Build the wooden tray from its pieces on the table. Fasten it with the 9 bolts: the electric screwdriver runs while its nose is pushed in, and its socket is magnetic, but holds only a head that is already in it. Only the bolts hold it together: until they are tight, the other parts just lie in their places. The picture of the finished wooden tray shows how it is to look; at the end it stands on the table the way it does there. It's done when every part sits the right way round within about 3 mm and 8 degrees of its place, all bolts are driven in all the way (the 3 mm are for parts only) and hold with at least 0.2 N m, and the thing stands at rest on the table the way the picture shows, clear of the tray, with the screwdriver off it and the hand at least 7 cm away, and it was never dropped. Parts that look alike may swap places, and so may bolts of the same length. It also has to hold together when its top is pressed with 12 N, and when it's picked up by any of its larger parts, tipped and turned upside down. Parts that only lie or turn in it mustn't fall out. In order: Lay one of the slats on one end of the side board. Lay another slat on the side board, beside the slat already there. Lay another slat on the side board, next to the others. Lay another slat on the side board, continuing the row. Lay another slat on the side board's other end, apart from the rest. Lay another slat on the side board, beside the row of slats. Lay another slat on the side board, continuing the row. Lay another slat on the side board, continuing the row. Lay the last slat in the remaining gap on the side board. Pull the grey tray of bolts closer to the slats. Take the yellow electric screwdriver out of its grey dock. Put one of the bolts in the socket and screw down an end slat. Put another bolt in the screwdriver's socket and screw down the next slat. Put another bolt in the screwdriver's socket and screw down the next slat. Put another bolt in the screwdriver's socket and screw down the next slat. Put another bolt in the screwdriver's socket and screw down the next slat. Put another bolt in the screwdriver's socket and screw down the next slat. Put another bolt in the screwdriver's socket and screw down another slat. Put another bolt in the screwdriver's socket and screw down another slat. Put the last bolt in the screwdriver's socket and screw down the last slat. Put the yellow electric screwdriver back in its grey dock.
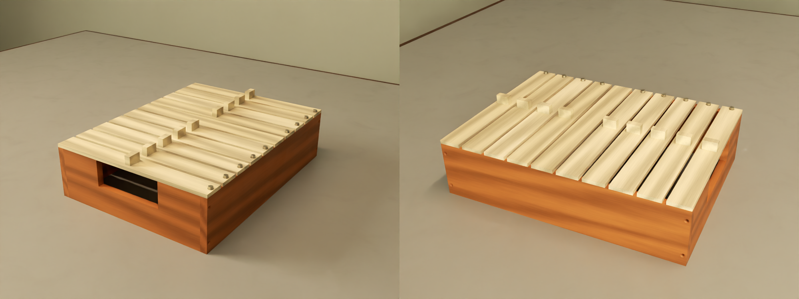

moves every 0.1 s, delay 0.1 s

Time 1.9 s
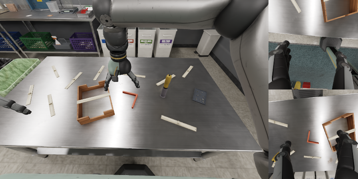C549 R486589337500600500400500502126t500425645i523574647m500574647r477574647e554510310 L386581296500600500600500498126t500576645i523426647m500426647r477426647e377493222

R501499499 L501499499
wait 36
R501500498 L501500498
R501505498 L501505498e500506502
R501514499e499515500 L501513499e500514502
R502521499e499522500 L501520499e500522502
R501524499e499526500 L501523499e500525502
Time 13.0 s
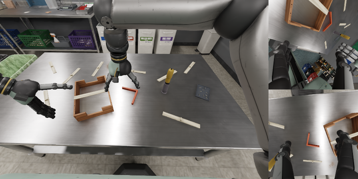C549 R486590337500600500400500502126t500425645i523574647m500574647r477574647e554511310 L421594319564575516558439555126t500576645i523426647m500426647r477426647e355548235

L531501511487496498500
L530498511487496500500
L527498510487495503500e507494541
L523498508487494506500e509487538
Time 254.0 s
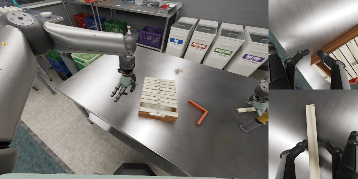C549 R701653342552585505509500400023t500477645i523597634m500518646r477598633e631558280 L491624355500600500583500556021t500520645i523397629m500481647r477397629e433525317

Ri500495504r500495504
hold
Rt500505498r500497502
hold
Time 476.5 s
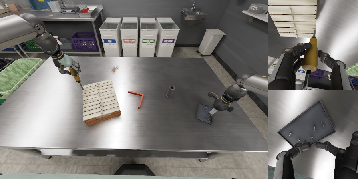C549 R634662340500600499584501554011t500485629i523603629m500513630r477600632e635555275 L401607382499596527404506474031t500520643i523486644m500472646r477483645e379531293

Lr500510496
L499505499500501500500
hold
L498504498
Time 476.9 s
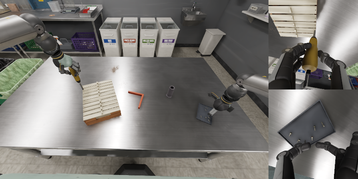C549 R634662340500600499584501554011t500485629i523603629m500513630r477600632e635555275 L401607382499596527403506475031t500520643i523486644m500472646r477483645e379531293

hold
hold
hold
hold
hold
hold
hold
Li500503499
hold
hold
hold
hold
hold
hold
hold
hold
hold
Lr500511495
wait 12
Lt500475488
Lm500529489
hold
Lr500511496
hold
R499502499500501500500 L499503499
R499507499500503500500 L499499499
R499511499500504500500 L494497498501500497500e497498496
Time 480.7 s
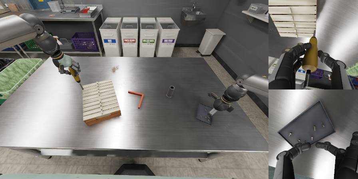C549 R634663340500600499585501553011t500485629i523603629m500513630r477600632e635556275 L401607382499596527403506475031t500520643i523486644m500472646r477483645e379531293

R499512499500503500500 L484499495503500491500
R499510498501502500500 L475502492504500486500
R498505498 L471504491505500483500
R499502498500501499500t500503500m500497500r500503497 L471505492505500482500
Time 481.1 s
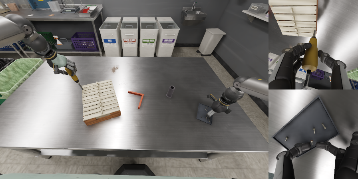C549 R634668339499600500587501549011t500485629i523603629m500513630r477600632e635558275 L394607380513594531405521475031t500520643i523486644m500472646r477483645e371534283

Rt500505500m500496500 L471506492505500481500
Rm500496501 L476503494505500484500
R500500498t500504500m500496501 L483497495504500489500
Rt500504500m500496501 L494492495503501493500
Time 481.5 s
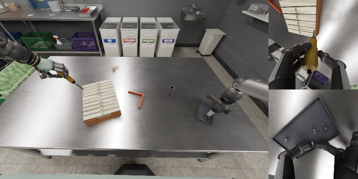C549 R634668339500600500587500548003t500489629i523603629m500509630r477599632e635558276 L384609377535586536414545477031t500520643i523486644m500472646r477483645e366540275

Rt500504500m500495500 L504494495503501496500
R501498499t500504500 L515496492503503497500
Rt500500499m500498499 L526495488504505496500
R500501499t500502498i500497503m500495497r500502498 L535492484506507494500
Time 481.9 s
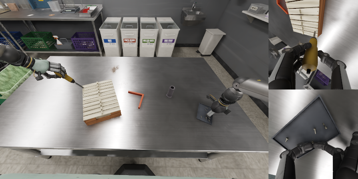C549 R634668339500600500587500548000t500492629i523603629m500506631r477599632e635558275 L387607375542582538416551482031t500520643i523486644m500472646r477483645e363542270

R500500499t500503497i500494505m500494495r500499501 L541493479508508493500
R500497499t500504497i500494505m500493496r500497503 L544494478509509492500
R500495499t500505497i500494505m500492496r500496503 L545495479509509492500
R500493499t500505497i500494505m500492495r500495504 L545495480510509492500
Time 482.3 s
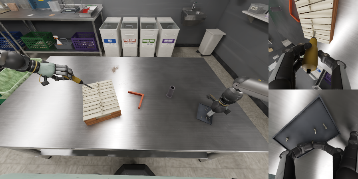C549 R634667339500600500587500548000t500491629i523597634m500506630r477596635e635557275 L405605367555573542420561498031t500520643i523486644m500472646r477483645e358547260

R499492499i500494505r500495504 L546495480510509492500
R495491497500498501500i500494504r500495504 L545495479510509492500
R488489494500496502500e502493498 L544494479510508492500
R480488491500494503500i500497502 L543494479510507492500
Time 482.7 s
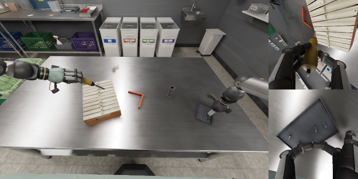C549 R632664338499600499587501550000t500491629i523590639m500505630r477590639e636555274 L425603359567560543428567517031t500520643i523487644m500472646r477483645e356550252

R470488488499491504500i500496503 L544494479511507492500
R463488485499488504500i500495503 L545493479511507492500
R458488486499487505500i500498501 L545493479511507493500
R454488488499487506500i500501499 L543495480511506493500
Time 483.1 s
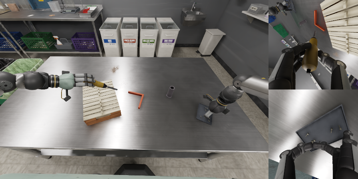C549 R619660334494600498578506562000t500491629i523585642m500505630r477587641e638554270 L445601351577546544438570535031t500520643i523487644m500472646r477483645e356552250

R452488492499487506500i500499500e497495507 L538497484509505494500
R451487494500486506500 L531500489507504495500e503501513
R452486496500486506500i500496502e494497512 L523504496
R451486498500487507500i500496502 L515503500502501498500e504496516
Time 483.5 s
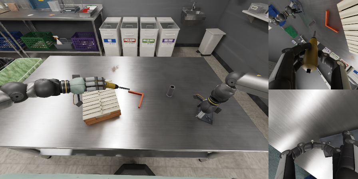C549 R598654330486599496563512577000t500491629i523584642m500505630r477587641e636551274 L460600345583535544446570547031t500520643i523487644m500472646r477483645e357553254

R451488498500487507500i500496502 L509506499
R450483503501486507500m500492495 L504499501
R451485503501486507500i500497501 L501501499
R453486505502487507500
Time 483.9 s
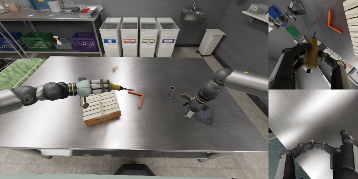C549 R576649331478597493545517588000t500491629i523580644m500505630r477587641e632551281 L464602346584534543447570548031t500520643i523487644m500472646r477483645e357553257

R454488506502488507500i500498501
R454487507502487507500
R453486508502487507500
R452485510503487507500e478496525
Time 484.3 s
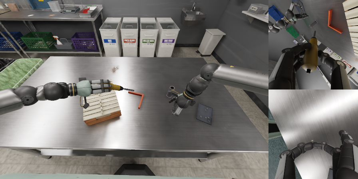C549 R556643334470595490525518595000t500491629i523578645m500505630r477587641e624551291 L464602346584534543447570548031t500520643i523487644m500472646r477483645e357553257

R453485512503487507500
R455486515503487507500
R456487516504488507500
R457487518504488508500e472497521
